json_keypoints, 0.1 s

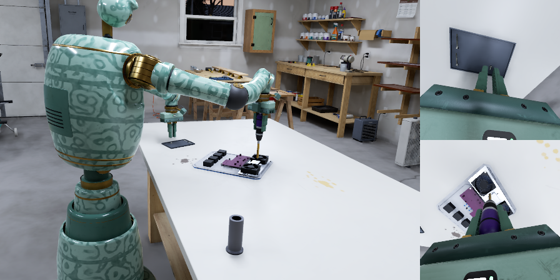R 554 -405 179, 1 0 -100, -7 -100 0, 32. L 501 91 50, -1 -7 -100, -98 19 0, 12. Base. Camera -716 -1223 557, 72 63 -28, 66 -75 4
{"right": {"points": [552.2, -404.8, 299.1, 555.6, -378.8, 179.3, 552.0, -430.2, 179.1]}, "left": {"points": [502.4, 99.9, 169.8, 485.0, 94.5, 50.1, 516.5, 88.3, 50.2]}, "base": [0.0, 0.0, 0.000]}

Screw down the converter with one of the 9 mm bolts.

{"right": {"points": [552.6, -404.9, 292.5, 555.0, -394.6, 172.5, 553.7, -414.6, 172.5]}, "left": {"points": [500.1, 103.3, 163.6, 484.8, 106.4, 43.6, 516.4, 100.5, 43.7]}, "base": [0.1, 0.2, 0.000]}
